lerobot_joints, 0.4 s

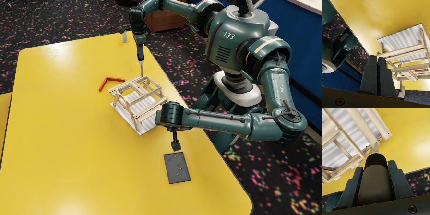R joints 93 65 -84 117 95 -97 58, 396 -277 281, 0 0 -100, -9 -100 0, 36. L joints 91 59 -89 91 126 -91 92, 431 241 286, -29 -51 -81, 87 -50 0, 2. Torso joints 425. Base. Camera 667 712 885, -26 -66 -70, -93 37 0
{"right_j1.pos": 93.2, "right_j2.pos": 64.7, "right_j3.pos": -84.2, "right_j4.pos": 117.2, "right_j5.pos": 95.0, "right_j6.pos": -97.3, "right_j7.pos": 58.1, "right_grip.pos": 32, "left_j1.pos": 91.2, "left_j2.pos": 59.4, "left_j3.pos": -89.0, "left_j4.pos": 90.8, "left_j5.pos": 126.5, "left_j6.pos": -90.8, "left_j7.pos": 92.2, "left_grip.pos": 2, "t1.pos": 425.0, "forward.pos": 0.0, "left.pos": 0.0, "turn_left.pos": 0.0}

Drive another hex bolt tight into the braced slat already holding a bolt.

{"right_j1.pos": 91.9, "right_j2.pos": 64.9, "right_j3.pos": -84.7, "right_j4.pos": 117.4, "right_j5.pos": 93.8, "right_j6.pos": -96.0, "right_j7.pos": 57.9, "right_grip.pos": 0, "left_j1.pos": 91.2, "left_j2.pos": 59.4, "left_j3.pos": -89.0, "left_j4.pos": 90.8, "left_j5.pos": 126.5, "left_j6.pos": -90.8, "left_j7.pos": 92.2, "left_grip.pos": 0, "t1.pos": 425.1, "forward.pos": 0.0, "left.pos": -0.1, "turn_left.pos": 0.0}
